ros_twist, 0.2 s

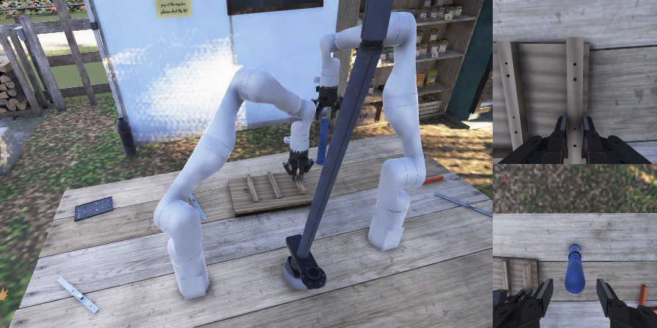R 569 -338 1006, -1 0 -100, 0 -100 0, 62. L 412 -153 826, 0 0 -100, -7 -100 0, 18. Camera -545 268 1596, 81 -17 -56, -24 -97 -5

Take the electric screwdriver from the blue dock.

right_twist: {linear: {x: -0.003, y: -0.004, z: -0.139}, angular: {x: 0.00, y: 0.00, z: 0.00}}
right_gripper: {position: 0.062}
left_twist: {linear: {x: 0.001, y: -0.004, z: -0.057}, angular: {x: 0.01, y: 0.01, z: 0.00}}
left_gripper: {position: 0.000}
